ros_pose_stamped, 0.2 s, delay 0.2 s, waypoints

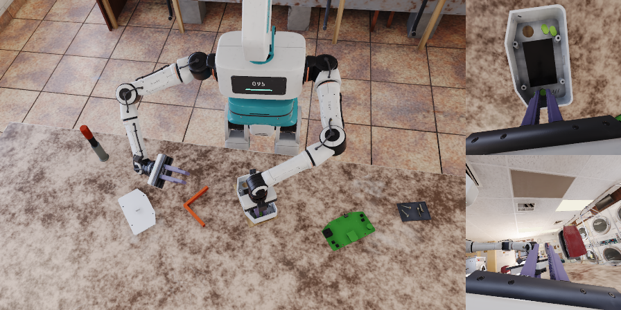R 473 -255 1010, 38 82 42, 91 -25 -33, 23. L 503 30 798, -1 4 -100, -42 91 4, 15. Base. Camera 1091 85 2176, -53 -12 -84, -11 99 -7
right_pose: {position: {x: 0.4725, y: -0.2553, z: 1.0099}, orientation: {x: -0.498, y: -0.202, z: -0.615, w: 0.578}}
right_gripper: {position: 0.0234}
left_pose: {position: {x: 0.5032, y: 0.0302, z: 0.7977}, orientation: {x: 0.216, y: -0.976, z: -0.022, w: 0.000}}
left_gripper: {position: 0.0148}
base: {forward: 0.0000, left: 0.0000, turn_left: 0.000}

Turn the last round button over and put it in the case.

right_pose: {position: {x: 0.4726, y: -0.2552, z: 1.0099}, orientation: {x: -0.497, y: -0.202, z: -0.615, w: 0.578}}
left_pose: {position: {x: 0.5035, y: 0.0305, z: 0.7981}, orientation: {x: 0.216, y: -0.976, z: -0.023, w: -0.001}}
left_gripper: {position: 0.0198}
